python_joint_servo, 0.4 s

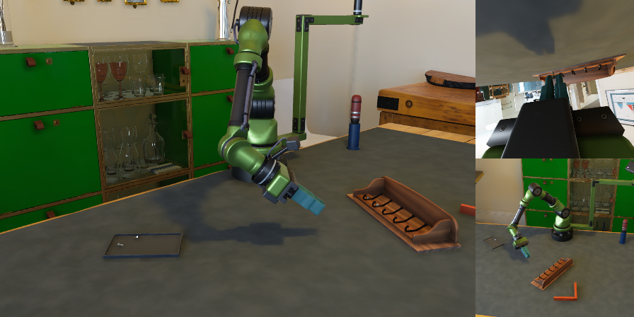R joints 48 39 -6 111 43 79 10, 359 -186 59, 56 59 -58, -72 69 1, 6. Camera 920 -933 443, -71 65 -29, 68 74 0
arm.servo_j([0.831, 0.678, -0.111, 1.944, 0.756, 1.382, 0.169])
arm.gripper.move(0.006)

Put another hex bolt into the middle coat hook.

arm.servo_j([0.800, 0.771, 0.044, 1.957, 0.846, 1.462, 0.028])
